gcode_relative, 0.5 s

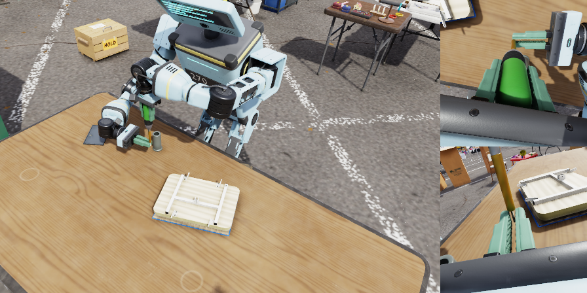R 463 -45 126, -27 96 -7, 96 27 0, 7. L 461 -36 275, 0 0 -100, 2 -100 0, 33. Base. Camera 1232 803 1094, -64 -40 -65, -58 81 7

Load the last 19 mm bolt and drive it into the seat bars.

T1 G91 G1 X4.3 Y-23.8 Z0.4 A-2.0 B-0.7 C0.0 S8.6
T2 G91 G1 X4.0 Y6.4 Z16.0 A0.0 B0.0 C0.0 S22.7
